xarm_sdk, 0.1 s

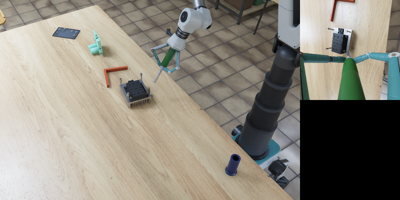R 426 -351 157, 41 -12 -91, -76 50 -41, 21, tips 0 -18 165, 12 9 165, -16 7 165. Base. Camera 1102 575 1141, -39 -58 -72, -84 54 1
arm.set_servo_cartesian([426.5, -351.3, 156.7, -155.7, 6.7, -120.2])
arm.set_gripper_position(102)
arm.move_thumb(0.0, -17.9, 164.9)
arm.move_index(12.1, 8.8, 164.9)
arm.move_middle(-16.4, 6.9, 165.2)
base.move(0.0, 0.0, 0.0)

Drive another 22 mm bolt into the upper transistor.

arm.set_servo_cartesian([399.4, -343.6, 121.8, -142.6, 7.2, -112.6])
arm.set_gripper_position(30)
arm.move_thumb(0.0, 0.0, 153.9)
arm.move_index(-7.1, -4.0, 150.9)
arm.move_middle(3.6, -3.1, 152.2)
base.move(0.1, -0.1, 0.0)
